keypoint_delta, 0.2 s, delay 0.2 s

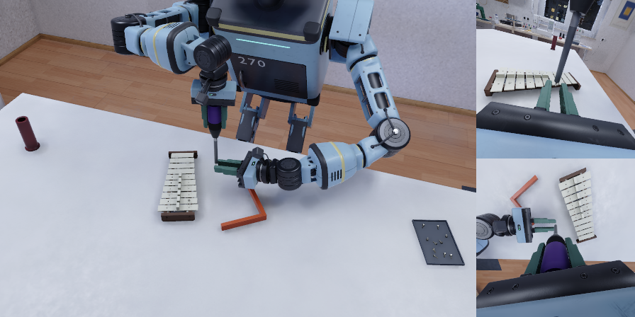R -62 722 955, -1 100 0, -100 -1 7, 38. L -53 879 953, -93 15 32, 33 0 95, 17. Base. Camera 965, 0 67 75, 100 0 0

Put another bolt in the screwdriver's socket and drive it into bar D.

R485501490463500504535501498 L483494510509521507506520508
